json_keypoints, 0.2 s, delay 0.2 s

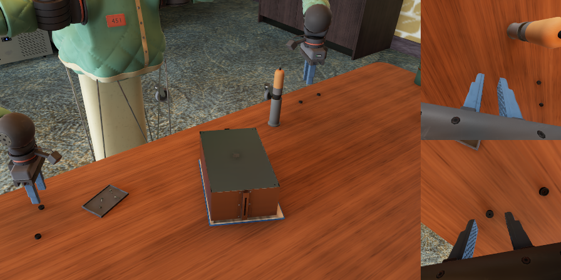R 549 -482 65, -1 2 -100, 86 -50 -2, 44. L 659 425 212, 0 0 -100, -89 46 0, 22. Camera 1476 -539 791, -68 46 -57, 56 83 0
{"right": {"points": [549.8, -485.0, 184.6, 521.3, -466.2, 65.2, 577.0, -498.7, 64.2]}, "left": {"points": [659.4, 424.9, 331.5, 640.4, 434.3, 211.5, 678.2, 415.0, 211.5]}}

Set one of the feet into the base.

{"right": {"points": [545.5, -488.4, 173.6, 516.4, -471.3, 54.0, 572.0, -503.8, 53.2]}, "left": {"points": [659.9, 424.2, 331.1, 640.9, 434.1, 211.1, 678.6, 414.7, 211.1]}}
